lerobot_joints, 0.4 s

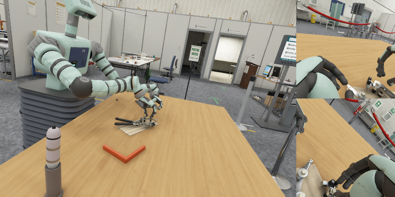R joints 68 34 -60 90 54 -93 104, 609 -74 73, 9 2 -100, 99 -13 9, 13, tips 12 26 104, 20 52 105, 5 53 105. L joints 46 13 -5 66 92 -70 27, 615 40 73, -22 -84 -50, -97 25 0, 4, tips 14 -27 91, 15 -52 92, 5 -36 62. Torso joints 206. Base. Camera 739 -945 449, -16 94 -30, 97 21 14
{"right_j1.pos": 67.7, "right_j2.pos": 33.6, "right_j3.pos": -59.6, "right_j4.pos": 89.8, "right_j5.pos": 53.6, "right_j6.pos": -93.1, "right_j7.pos": 103.5, "right_grip.pos": 17, "right_thumb_x.pos": 12.4, "right_thumb_y.pos": 26.5, "right_thumb_z.pos": 104.1, "right_index_x.pos": 19.5, "right_index_y.pos": 52.1, "right_index_z.pos": 105.0, "right_middle_x.pos": 5.2, "right_middle_y.pos": 52.7, "right_middle_z.pos": 104.7, "left_j1.pos": 45.8, "left_j2.pos": 13.2, "left_j3.pos": -5.2, "left_j4.pos": 65.6, "left_j5.pos": 92.0, "left_j6.pos": -69.9, "left_j7.pos": 26.8, "left_grip.pos": 5, "left_thumb_x.pos": 14.3, "left_thumb_y.pos": -27.1, "left_thumb_z.pos": 90.8, "left_index_x.pos": 14.9, "left_index_y.pos": -52.1, "left_index_z.pos": 91.6, "left_middle_x.pos": 5.2, "left_middle_y.pos": -36.1, "left_middle_z.pos": 61.9, "t1.pos": 205.7, "forward.pos": 0.0, "left.pos": 0.0, "turn_left.pos": 0.0}

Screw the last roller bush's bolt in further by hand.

{"right_j1.pos": 67.1, "right_j2.pos": 39.0, "right_j3.pos": -60.2, "right_j4.pos": 92.1, "right_j5.pos": 55.9, "right_j6.pos": -76.9, "right_j7.pos": 81.7, "right_grip.pos": 16, "right_thumb_x.pos": 12.5, "right_thumb_y.pos": 26.8, "right_thumb_z.pos": 104.1, "right_index_x.pos": 19.5, "right_index_y.pos": 52.2, "right_index_z.pos": 105.0, "right_middle_x.pos": 5.2, "right_middle_y.pos": 51.8, "right_middle_z.pos": 104.7, "left_j1.pos": 45.8, "left_j2.pos": 13.2, "left_j3.pos": -5.2, "left_j4.pos": 65.6, "left_j5.pos": 92.0, "left_j6.pos": -69.9, "left_j7.pos": 26.8, "left_grip.pos": 6, "left_thumb_x.pos": 14.4, "left_thumb_y.pos": -27.0, "left_thumb_z.pos": 90.8, "left_index_x.pos": 14.9, "left_index_y.pos": -52.2, "left_index_z.pos": 91.7, "left_middle_x.pos": 5.2, "left_middle_y.pos": -36.3, "left_middle_z.pos": 61.7, "t1.pos": 205.7, "forward.pos": 0.0, "left.pos": -0.1, "turn_left.pos": 0.0}
